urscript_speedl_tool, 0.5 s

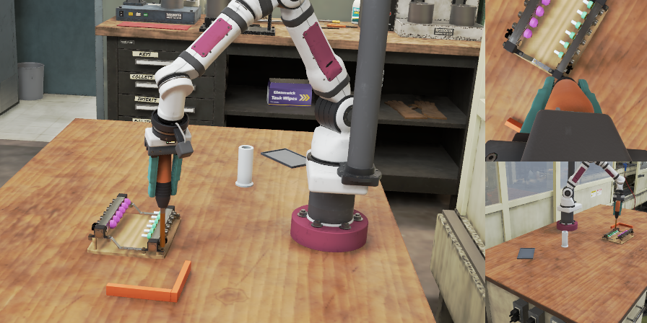R -135 504 1324, -10 95 29, 94 0 35, 32. Camera 652, 1 31 95, 100 -5 0

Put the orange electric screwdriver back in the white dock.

speedl(in_tool([0.104, 0.031, -0.053, -0.03, 0.02, 0.09]), a=5)
rq_move(255)
